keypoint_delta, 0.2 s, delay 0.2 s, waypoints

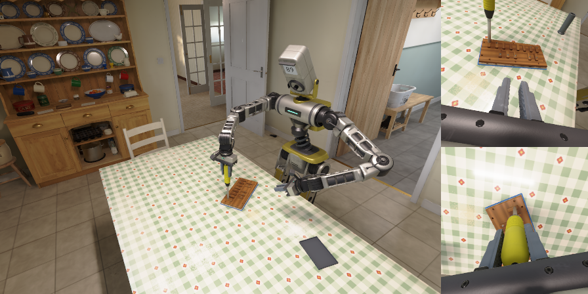R -1 732 1068, 0 100 -1, -81 0 59, 32. L 261 786 996, -66 51 55, 63 -1 77, 16. Base. Camera 936, -2 47 88, 100 5 0

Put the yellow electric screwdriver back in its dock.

R501488501474500518526500479 L499501500501500500501500500 B500500500
